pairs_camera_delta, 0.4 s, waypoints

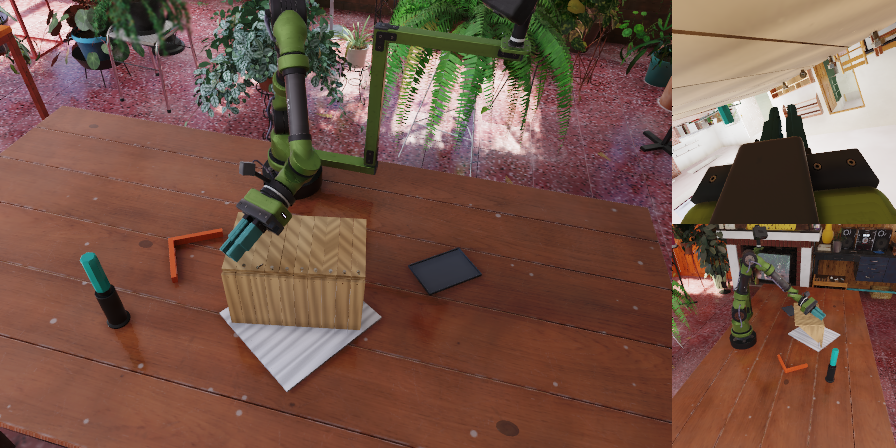R -195 51 904, -59 77 -24, 71 34 -62, 11. Camera 887, 2 -72 -70

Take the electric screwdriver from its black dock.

position x=-51 y=-8 z=-5 rotation rx=-12.1 ry=+30.7 rz=-9.8 grip=+12
